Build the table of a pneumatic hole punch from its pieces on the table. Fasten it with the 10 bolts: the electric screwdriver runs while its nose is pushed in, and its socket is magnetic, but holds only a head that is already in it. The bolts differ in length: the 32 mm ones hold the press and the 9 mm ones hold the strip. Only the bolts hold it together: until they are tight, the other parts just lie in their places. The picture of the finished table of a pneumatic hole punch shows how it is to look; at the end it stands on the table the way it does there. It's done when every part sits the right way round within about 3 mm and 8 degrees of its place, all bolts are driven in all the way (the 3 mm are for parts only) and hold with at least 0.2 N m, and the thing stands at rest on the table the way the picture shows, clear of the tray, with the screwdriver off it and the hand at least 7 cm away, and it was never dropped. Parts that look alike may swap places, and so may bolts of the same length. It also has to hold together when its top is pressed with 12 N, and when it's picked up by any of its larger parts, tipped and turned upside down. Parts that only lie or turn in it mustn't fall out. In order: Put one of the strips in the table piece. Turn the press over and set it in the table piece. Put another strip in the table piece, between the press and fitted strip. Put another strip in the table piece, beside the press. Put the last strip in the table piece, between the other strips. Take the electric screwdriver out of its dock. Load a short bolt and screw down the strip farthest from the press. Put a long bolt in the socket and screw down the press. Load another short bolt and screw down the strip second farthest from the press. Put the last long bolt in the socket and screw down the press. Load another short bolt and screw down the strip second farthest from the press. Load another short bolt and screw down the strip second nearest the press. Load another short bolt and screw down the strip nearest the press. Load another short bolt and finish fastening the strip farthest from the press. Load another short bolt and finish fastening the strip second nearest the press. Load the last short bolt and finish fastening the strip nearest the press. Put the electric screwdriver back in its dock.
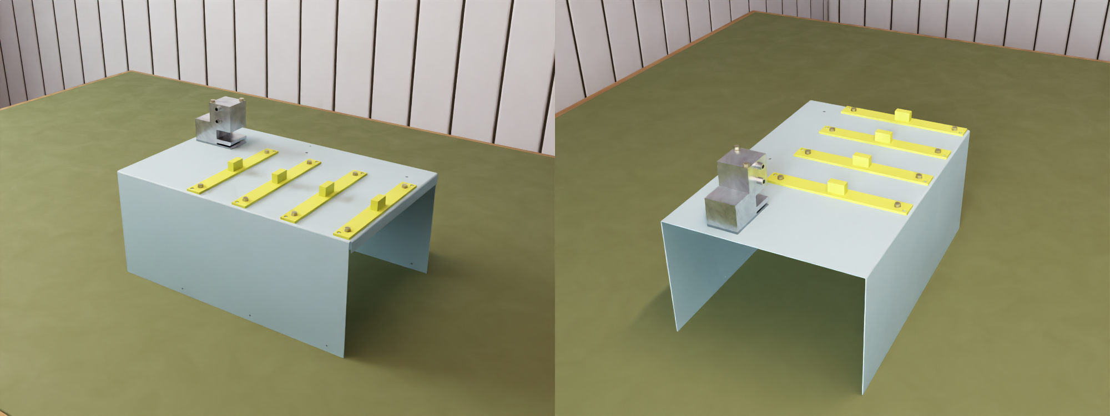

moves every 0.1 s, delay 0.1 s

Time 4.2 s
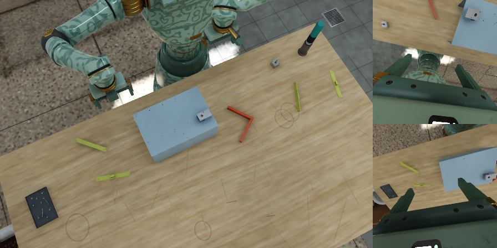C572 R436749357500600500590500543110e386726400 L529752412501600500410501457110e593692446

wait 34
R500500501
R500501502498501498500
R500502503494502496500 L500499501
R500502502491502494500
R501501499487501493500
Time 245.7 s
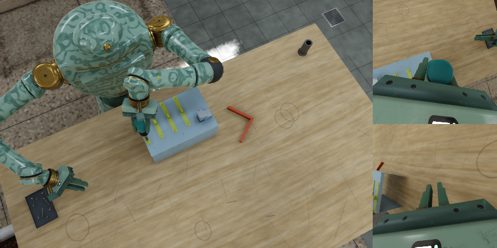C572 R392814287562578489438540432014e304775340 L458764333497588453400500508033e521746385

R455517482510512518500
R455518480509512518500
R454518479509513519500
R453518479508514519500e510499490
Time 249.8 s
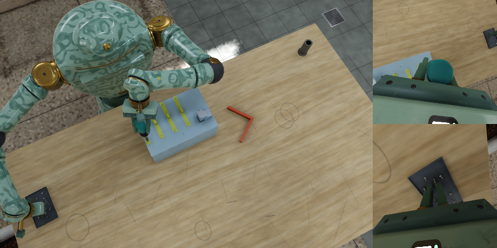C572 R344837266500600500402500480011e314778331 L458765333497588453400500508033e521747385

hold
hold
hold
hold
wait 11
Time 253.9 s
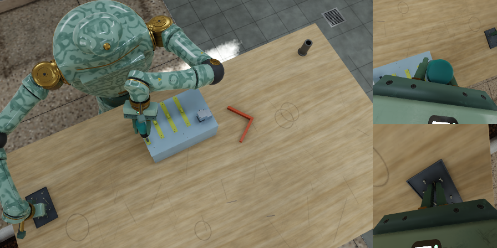C572 R344840265500600500402500481008e315779330 L458768333497588453400500508033e521748385

R499502500
R500501500 L500500501
hold
R500500501 L499500501
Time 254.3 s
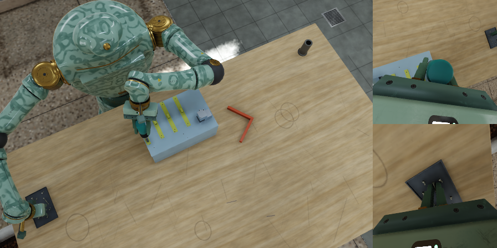C572 R344841265500600500402500481008e315780330 L458769333497588453400500508033e521749385

R500500501500501500503
R500500501500501500503
R500500501500500500495 L500499501
hold
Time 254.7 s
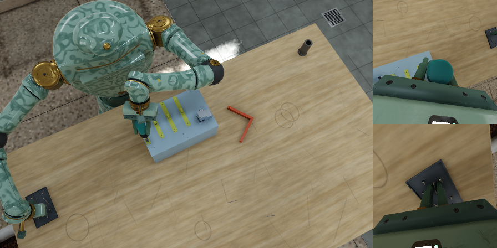C572 R344841265500600500402500481003e315780330 L458769333497588453400501508033e521749384

hold
R500500500500500500495
hold
hold
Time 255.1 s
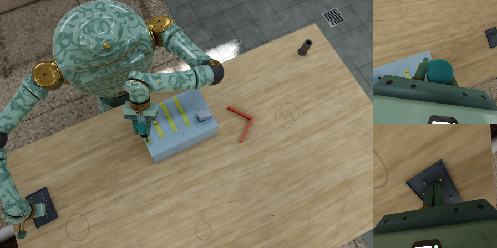C572 R344841265500600500402500481002e315780330 L458769333497588453400500508033e521749384

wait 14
R499499501
R499497501
R501493500 L499500500
R506488502499498498500 L500502500
R513484506499496495500 L500503501
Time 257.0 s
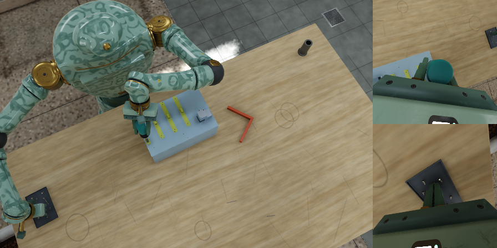C572 R344840265500600500402500481002e315779330 L458770332497588453400501508033e521749384

R522481511498493491500 L500503502
R531480514497490488500 L499504501
R539481518495488485500 L499504500
R545481521494487482500 L500503500
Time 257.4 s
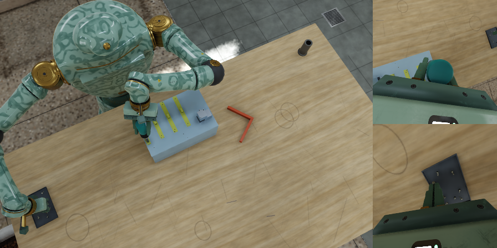C572 R353832269512599497405511471002e311777333 L458770333497588452400501508033e522750384

R547480524494486481500
R546479525493485482500
R545479524492486482500e490494510 L500503500
R545480522491487482500
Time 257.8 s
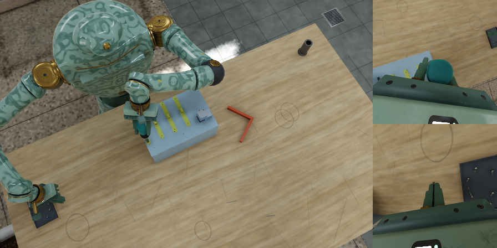C572 R372824278538592492418529451002e306776338 L458771333497588453400500508033e522750384

R546480522489487482500 L500503500
R546480523488488482500
R546479523488489482500
R546477522487489483500
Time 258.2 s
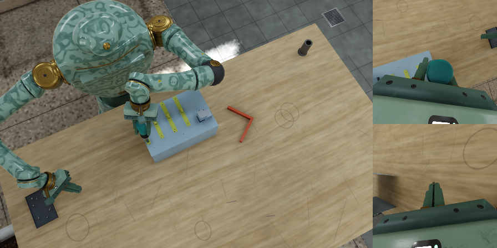C572 R394815289564576488441539430002e303775341 L458771333497588453400500508033e522751384

R546477521486489483500
R545478521485490483500
R545479522485492483500 L499503500
R546479523485493483500e510510491
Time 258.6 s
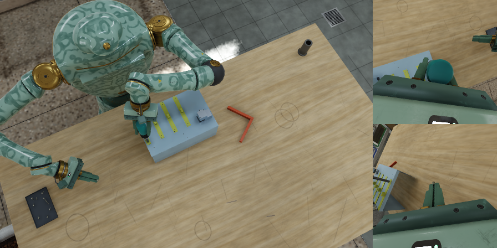C572 R411807297580558486459535416002e305778340 L458771333497588453400500508033e522751384

R546478523484493483500 Le499506498
R545477523483494483500 L500502500
R545477522483495483500 L500503500
R545476522483496483500
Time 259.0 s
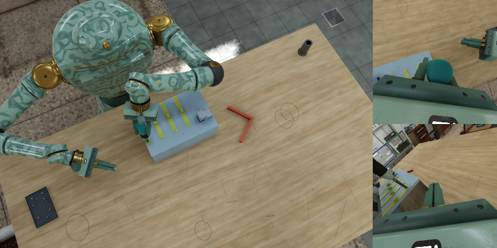C572 R431798306593534483475522406002e311783335 L458771333497588453400501508033e521751384

R543478519485497485500
R540482515487498487500
R534487510491499491500 L500503500
R528490505494500495500
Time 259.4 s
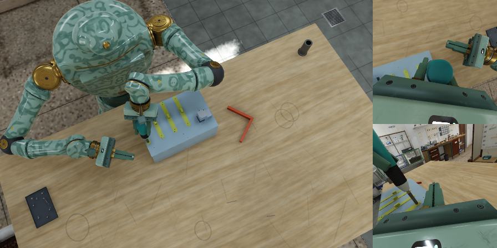C572 R450789314598509484483504401002e326799330 L458771333497588453400500508033e522752384

R520493501e524515495
R512497498 L499503500
R505499499500500499500
R501499500
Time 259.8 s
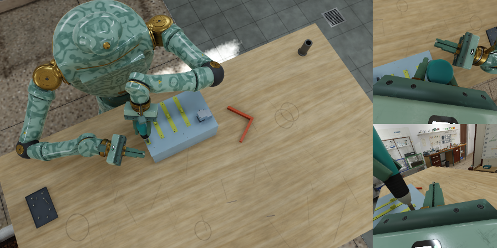C572 R459786315599504483483500401002e336806328 L458771333497588453400500508033e522752384

hold
hold
hold
hold
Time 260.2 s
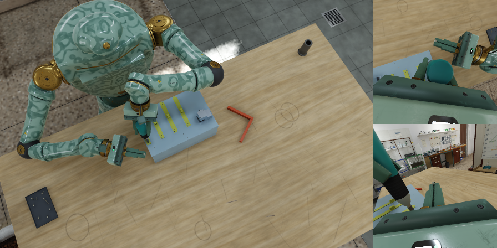C572 R459786315599503483483500401002e337807328 L458771333497588453400501508033e522752384

hold
hold
hold
hold
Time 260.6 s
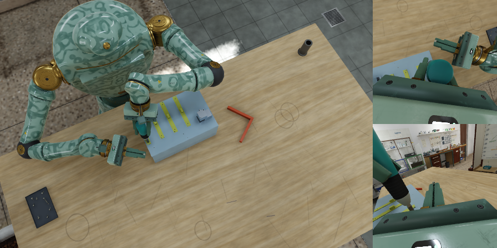C572 R459786315599503483483500401002e337806328 L458771333497588453400501507033e522752384

hold
hold
hold
hold
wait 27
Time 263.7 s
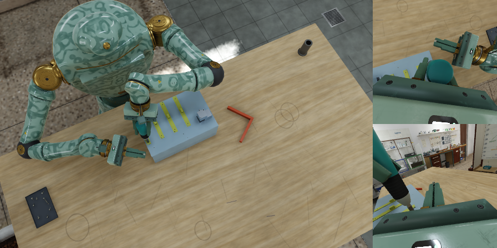C572 R459786315599503483483500401002e337806328 L458771333497588453400501508033e522752384

hold
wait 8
L499501500
L499498500
L499493499
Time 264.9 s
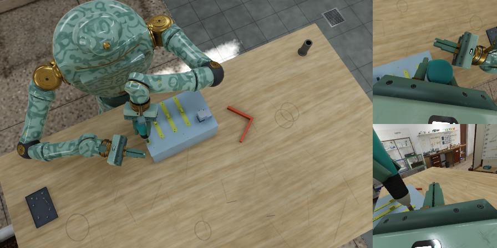C572 R459786315599503483483500401002e337807328 L458771332497588453400501508033e521751384

L499485498
L500471496
L499461492
L499456487e484476498
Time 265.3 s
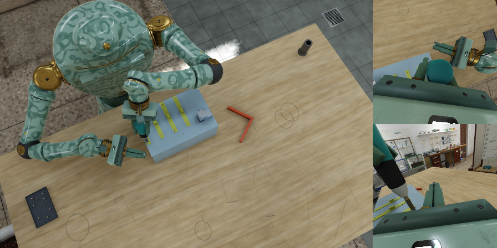C572 R459786315599503483483500401002e337806328 L458761330497588453400500508033e519744384

Re500499499 L499454484
L499456482
L500465479
L500473478
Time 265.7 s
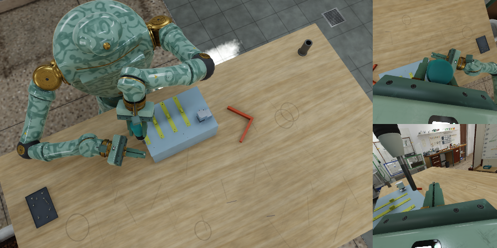C572 R459786315599503483483500401002e337807328 L458745323497589454400500508033e512736383

L499486480
L500495482
L501499487
L500500493
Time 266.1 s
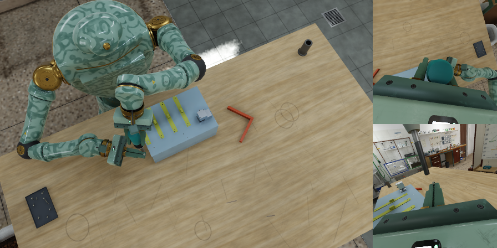C572 R459786315599503483483500401002e337806328 L458740314497588453400500508033e504733380

hold
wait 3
L500498501
hold
hold
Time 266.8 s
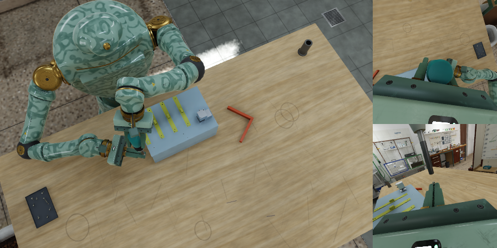C572 R459786315599503483483500401002e337806328 L458740313497588453400500508033e503734379

R500499501500500500508
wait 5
R500500501500500500508
hold
hold
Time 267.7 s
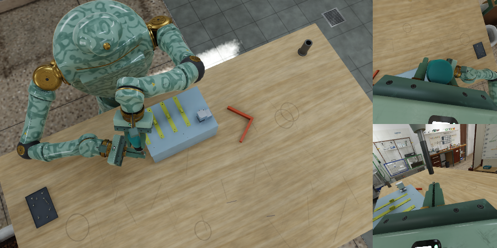C572 R459786315599503483483500401002e337806328 L458740313497588453400500508033e503734379

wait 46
L500500501
L500502502
L500506502
L500508501
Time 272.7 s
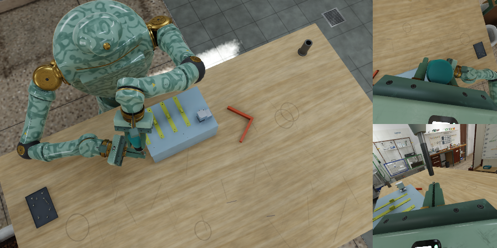C572 R459786315599503483483500401002e337806328 L458741313497588453400500508033e503735379

L500507501
R499498501 L500505501
L500503502
L500501501
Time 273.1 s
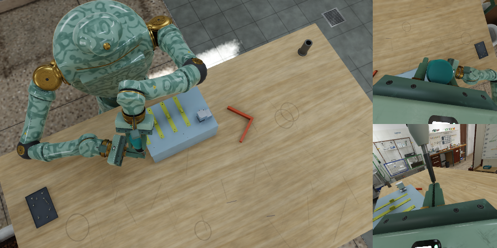C572 R459786315599503483483500401002e337806328 L458745313497588453400501508033e505737379

L500500501
L499500500
L500501500
L501501500
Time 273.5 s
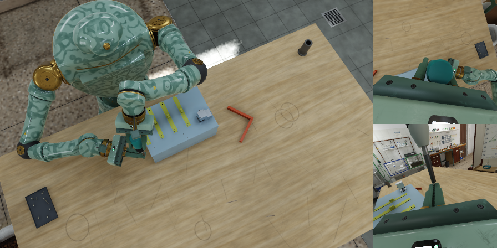C572 R459786315599504483483500401002e336806328 L458745313497588453400501508033e505737378

L503500501
L503500502
L501501503
L499501503
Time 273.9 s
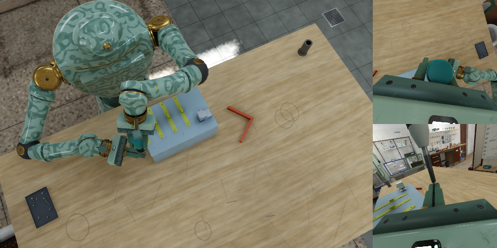C572 R459786315599504484484500401003e337806327 L459745313496588452400500508033e506738379

L498501502
L497501501
R500498500 L497501500
hold
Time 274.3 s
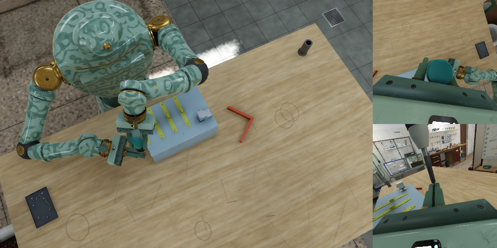C572 R459786315599504483483500401003e336806328 L459746313497588453400501508033e506738379

L499500499
L501500499
L502500501
L502500502
